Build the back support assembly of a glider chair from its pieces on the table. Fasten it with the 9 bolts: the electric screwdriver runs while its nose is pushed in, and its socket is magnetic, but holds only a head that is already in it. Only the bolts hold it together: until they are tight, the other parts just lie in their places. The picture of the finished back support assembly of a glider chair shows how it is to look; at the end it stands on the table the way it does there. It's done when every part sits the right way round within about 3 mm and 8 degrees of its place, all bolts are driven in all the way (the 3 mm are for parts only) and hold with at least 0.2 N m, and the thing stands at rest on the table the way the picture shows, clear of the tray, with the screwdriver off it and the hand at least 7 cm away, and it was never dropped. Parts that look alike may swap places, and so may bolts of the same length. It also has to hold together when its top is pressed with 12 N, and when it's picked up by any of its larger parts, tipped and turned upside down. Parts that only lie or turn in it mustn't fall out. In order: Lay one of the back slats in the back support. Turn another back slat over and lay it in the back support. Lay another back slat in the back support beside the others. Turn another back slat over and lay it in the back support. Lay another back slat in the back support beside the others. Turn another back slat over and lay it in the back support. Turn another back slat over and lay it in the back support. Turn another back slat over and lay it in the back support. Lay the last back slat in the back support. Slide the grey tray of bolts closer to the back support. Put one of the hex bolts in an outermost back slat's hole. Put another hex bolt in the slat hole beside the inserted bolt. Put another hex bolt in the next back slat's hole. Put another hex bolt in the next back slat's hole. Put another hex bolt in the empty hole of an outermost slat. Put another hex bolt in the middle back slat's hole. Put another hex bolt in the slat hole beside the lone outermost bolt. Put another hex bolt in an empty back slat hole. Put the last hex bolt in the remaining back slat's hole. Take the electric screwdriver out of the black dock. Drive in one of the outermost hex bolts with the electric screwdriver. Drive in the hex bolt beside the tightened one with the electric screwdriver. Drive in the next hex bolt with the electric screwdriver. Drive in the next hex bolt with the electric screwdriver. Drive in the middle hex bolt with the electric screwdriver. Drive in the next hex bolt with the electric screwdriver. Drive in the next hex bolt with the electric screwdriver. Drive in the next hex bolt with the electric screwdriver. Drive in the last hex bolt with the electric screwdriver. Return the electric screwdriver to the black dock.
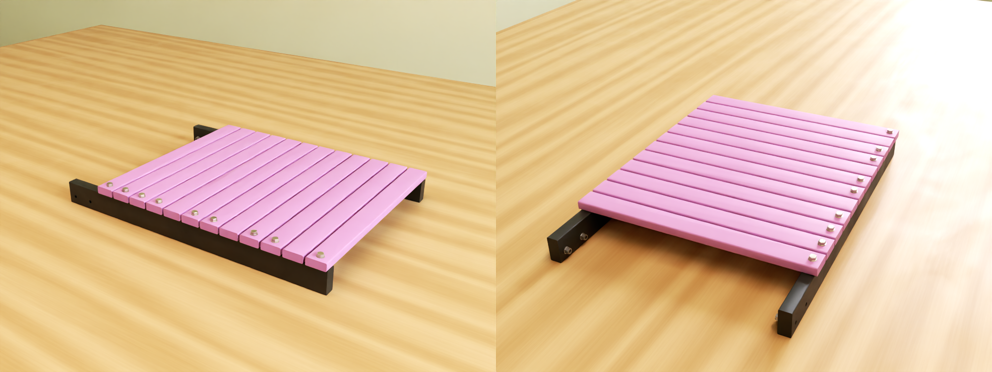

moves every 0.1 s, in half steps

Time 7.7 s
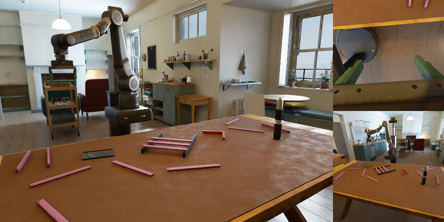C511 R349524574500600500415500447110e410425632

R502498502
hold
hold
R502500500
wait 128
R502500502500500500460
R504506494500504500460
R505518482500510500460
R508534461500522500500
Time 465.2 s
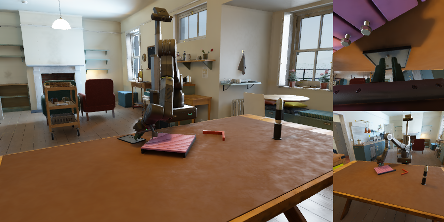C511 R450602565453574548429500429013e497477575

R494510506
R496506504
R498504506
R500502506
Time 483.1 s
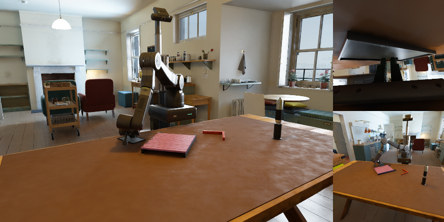C511 R443604581503557582400500504008e473494573

hold
hold
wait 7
R500498502
R502486502
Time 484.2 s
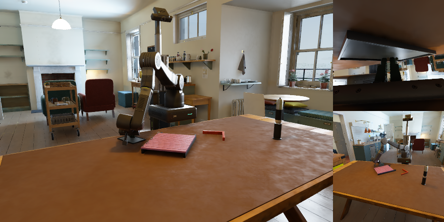C511 R443604581504558582400500504006e473493573

R506470502498498498500
R518450499487490487500
R528436494474482474500
R539438490464472464500
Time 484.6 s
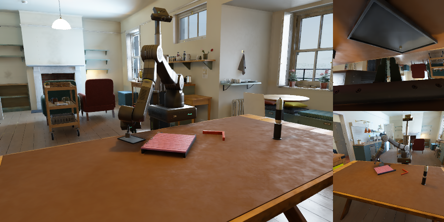C511 R446594580504565576401510497006e476481578

R551450485458464461500
R559462480456460461500
R561470480456458463500
R565480480454456467500
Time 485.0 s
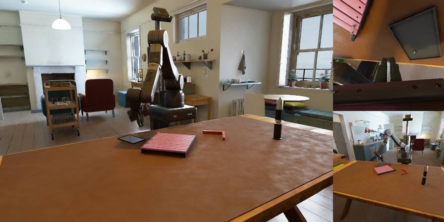C511 R458586576506584554413531462006e485461588

R567488478454454473500
R567496476455452477500
R563502476453450479500
R557508479453450483500
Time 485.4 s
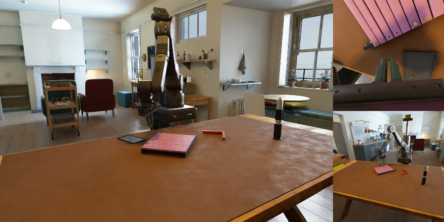C511 R472585570509596525439525425006e493450597

R549516481455452487500
R537520486461460492500
R525522490470468496500
R516522493480478497500
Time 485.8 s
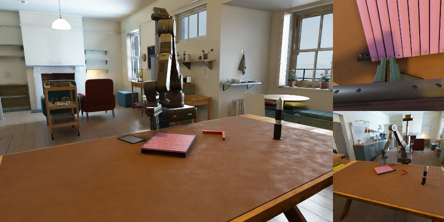C511 R480589567511599500467504406006e496447600

R508520498490490499500
R504512500
R502504502
hold
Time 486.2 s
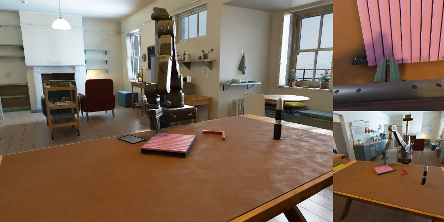C511 R481592566512599496471500404006e496448598

hold
R500498502500498500500
hold
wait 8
R500500502
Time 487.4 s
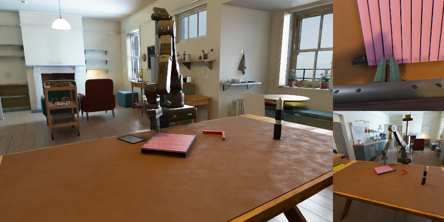C511 R481592566512599497472500404006e496448598

R494506502496500502500
R488512503492498502500
R492510504
hold
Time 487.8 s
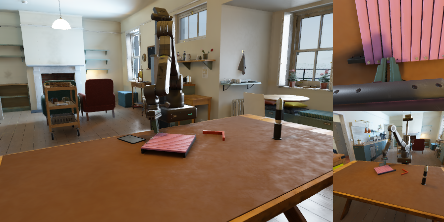C511 R480594566511599493473497404006e495449597

hold
R500498502
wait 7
R498500502
R494502502
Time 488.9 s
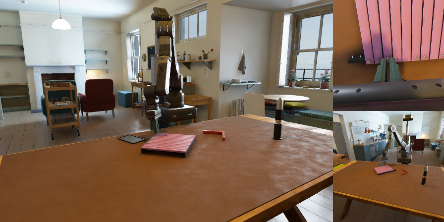C511 R479594566511599493473497404006e495449597

R492504502
R496504504
hold
R500502502
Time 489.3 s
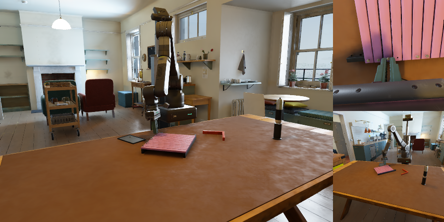C511 R478595567511599493473497404006e494450596

R500504502
R502504502
hold
R502502502
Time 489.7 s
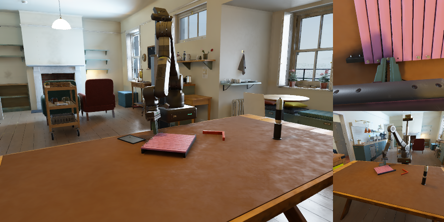C511 R478596567511599494473497404006e494451596

R502500502500500498500
R502500502498500494500
R500500502495500486500
R500500502495500480500
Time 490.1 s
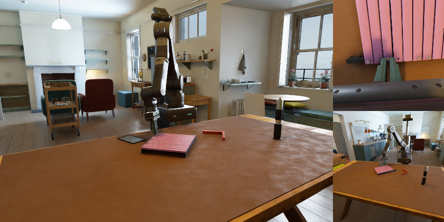C511 R478596567518598492473497404006e491451596

R498500502493500478500
R498500502493500478500
R498500502493500476500
R498500502495500476500
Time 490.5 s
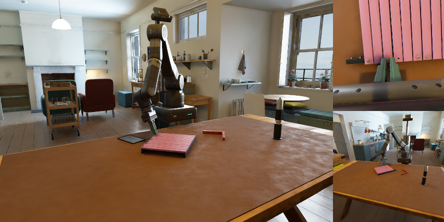C511 R478597567534593487472497404006e482453597

R498502502495500480500
R498502502495500484500
R500500500495500490500
hold
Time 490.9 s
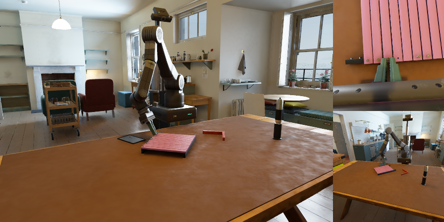C511 R477597567543589484472496404006e475456596

hold
hold
hold
hold
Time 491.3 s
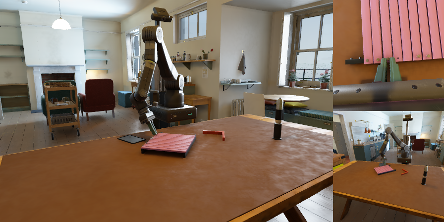C511 R477597567542589484472496404006e475456596

hold
hold
R500500502500500500515
R500500502500500500506
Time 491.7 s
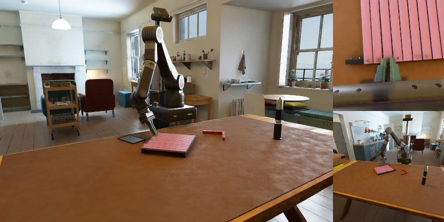C511 R477597567543589484472496404006e475456596

hold
hold
hold
R502498502
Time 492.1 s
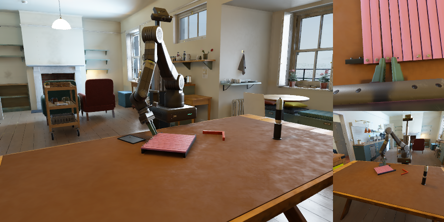C511 R477597567543589484472496404012e475456596

hold
hold
hold
hold
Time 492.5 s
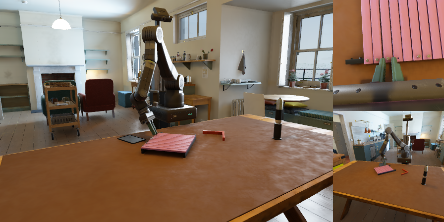C511 R477597567542589484472496404012e475456596

hold
hold
hold
hold
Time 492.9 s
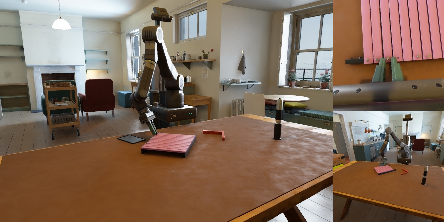C511 R478597567542589484472496404012e475456596

hold
hold
R500496502500498502500
R496488502496490508500
R492480504493480516540
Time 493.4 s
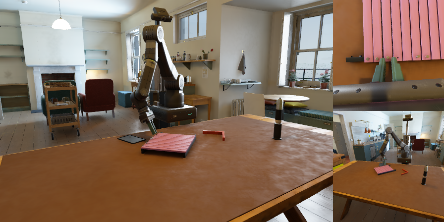C511 R477596567541590485475495403012e477455597

R482476507492468527540
R471476510492458535540
R457480513492450541540
R445484515493446543540
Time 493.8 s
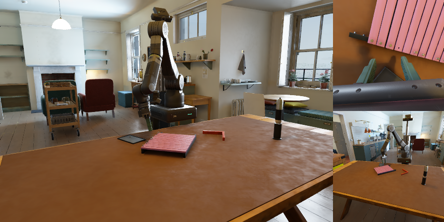C511 R469591569519597489512486402063e483448601

R435486518493442543540
R427488520494442540537
R423492523496444538500
R427494520496446534500
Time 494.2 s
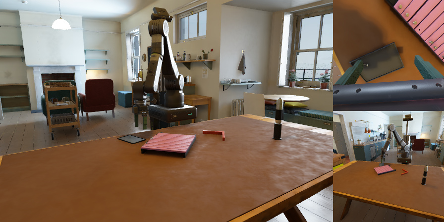C511 R454589573496599488554492416110e484446604

R437494518496454528500
R451492517497464522500
R465492512499476514500
R478494507498486508500
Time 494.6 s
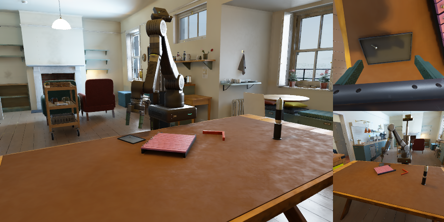C511 R444588575486598484573500432110e481445606

R488496505498494504500
hold
hold
hold
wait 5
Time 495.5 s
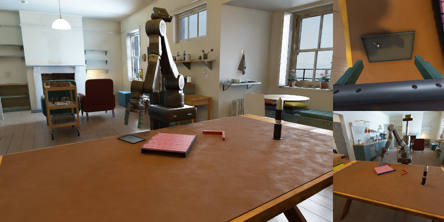C511 R443587576485598484574500433110e480445607

hold
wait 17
R504490498500508500500
R508480496502518500460
R515468487506532498460
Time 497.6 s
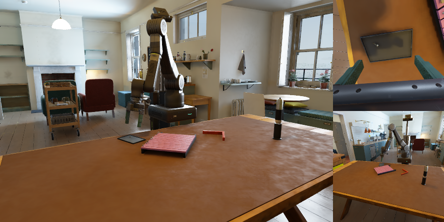C511 R444585575484598486568501427110e481444608

R525462478508542498460
R531462476510552499460
R531466476512560501460
R527474478514564503460
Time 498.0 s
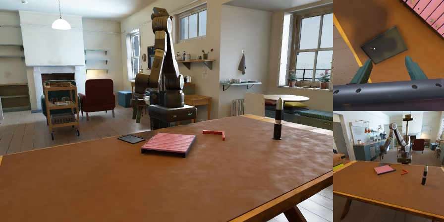C511 R450577570482598501533507406070e489441609

R521484483516564507460
R511492489517564511460
R504498494517562513479
R496504500517562517500
